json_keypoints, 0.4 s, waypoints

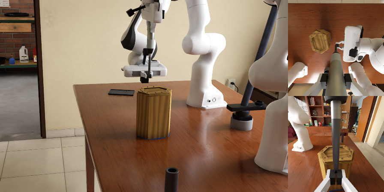R 425 -116 230, 0 100 -9, 100 0 1, 2. L 425 -105 440, 1 0 -100, 0 -100 0, 31. Camera 859 1436 626, -25 -92 -29, -97 25 3
{"right": {"points": [424.7, -235.1, 241.5, 413.8, -115.6, 230.4, 436.2, -115.7, 230.5]}, "left": {"points": [423.1, -105.5, 560.3, 424.8, -130.7, 440.3, 424.6, -79.5, 440.4]}}

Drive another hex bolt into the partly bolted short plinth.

{"right": {"points": [424.9, -235.0, 241.2, 410.4, -115.5, 230.1, 439.7, -115.5, 230.3]}, "left": {"points": [422.9, -105.3, 559.5, 424.4, -126.0, 439.5, 424.3, -84.5, 439.6]}}
